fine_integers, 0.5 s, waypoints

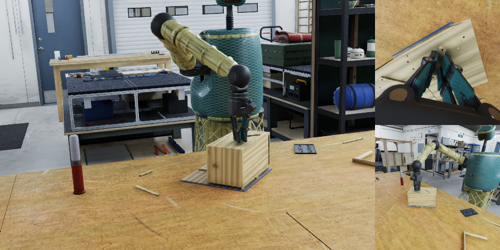R 885 -118 184, 0 -1 -100, 17 -99 1, 12. Base. Camera 2546 -441 626, -97 7 -22, 8 100 -5
88464,-11847,18351,31239,2698,-48,1173,0,0,0

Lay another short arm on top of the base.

88452,-11761,17918,31239,2696,-52,0,2,0,3
